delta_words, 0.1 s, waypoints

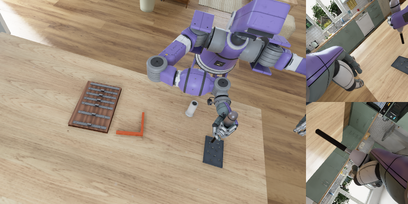R 322 645 323, -64 11 -76, 77 8 -64, 0, tips 35 62 104, 20 36 70, 5 36 70, -9 32 65. L 659 610 367, -10 99 -14, 57 17 81, 15, tips 15 -32 125, 24 -62 126, 7 -62 125, -10 -40 66. Base. Camera 902, 11 81 58, 99 -13 0

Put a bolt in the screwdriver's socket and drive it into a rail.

R right 1 up 1 away 2 tipaway 0t499503498i501512489m500506485r500509485 L left 1 up 2 away 2 tipaway 0 open 1t500500500i500500500r500500500 B499499500
